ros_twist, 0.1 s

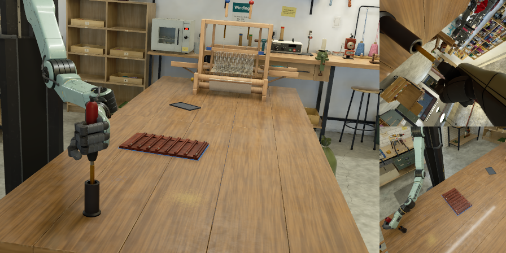R 885 -6 209, 48 -88 -8, 87 48 -11, 0, tips 44 78 122, 28 51 78, 7 49 78, -13 43 74. Base. Camera 1913 -158 566, -87 40 -28, 40 91 7

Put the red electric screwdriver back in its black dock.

twist: {linear: {x: -0.005, y: -0.004, z: -0.092}, angular: {x: 0.00, y: 0.00, z: 0.00}}
gripper: {position: 0.000}
thumb: {thumb_x: 0.000, thumb_y: 0.000, thumb_z: 0.000}
index: {index_x: -0.012, index_y: 0.001, index_z: 0.000}
middle: {middle_x: 0.000, middle_y: 0.000, middle_z: 0.000}
ring: {ring_x: 0.000, ring_y: 0.000, ring_z: 0.000}
cmd_vel: {linear: {x: 0.000, y: 0.000}, angular: {z: 0.00}}
